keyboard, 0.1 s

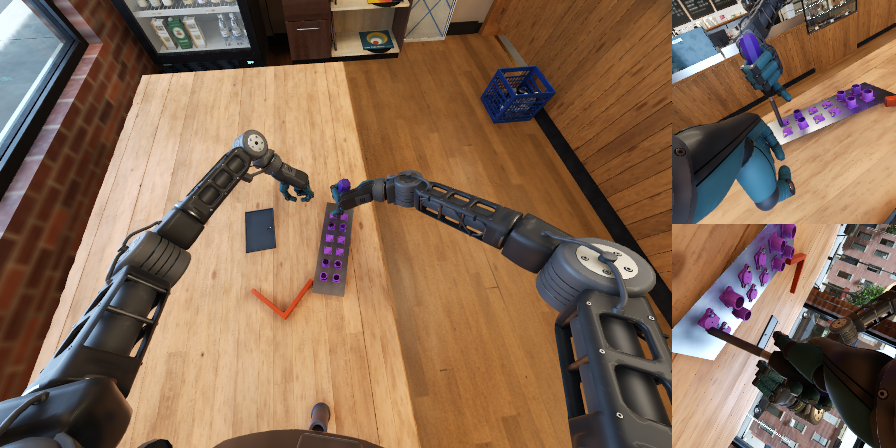R -13 574 384, -67 26 70, -70 11 -71, 0, tips 66 95 79, 21 30 73, 5 27 64, -12 29 62. L -120 656 380, 3 98 -21, -100 4 6, 3, tips 18 -34 107, 18 -60 108, 6 -43 74, -10 -41 66. Base. Head 7 66. Camera 711, 0 91 41, 100 0 0

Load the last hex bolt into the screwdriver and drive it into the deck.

R> r1 s8 i4 L> a7 f2 s6 i1 e5
